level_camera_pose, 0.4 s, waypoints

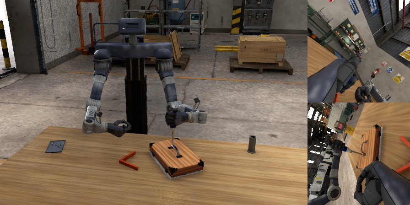R -152 764 1677, 67 -6 74, 69 41 -59, 0, tips 17 40 106, 19 50 107, 7 45 62, -10 43 56, -22 42 51. L 44 681 1627, -96 -9 27, 25 14 96, 0, tips 56 -99 78, 22 -39 75, 5 -37 75, -11 -35 74, -29 -46 76. Base. Camera 946, 0 35 93, 100 1 0
R462691669567494574569541441000t500500500i500500500m500500500r500500500l500500500 L511670657404491527525514596000t500500500i500500500m500500500r500500500l500500500 B500500500

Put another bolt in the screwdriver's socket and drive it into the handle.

Rt500503498i501497499 L511671657404492525524515596000t499500500i500499495m500497495r500498494l500500498
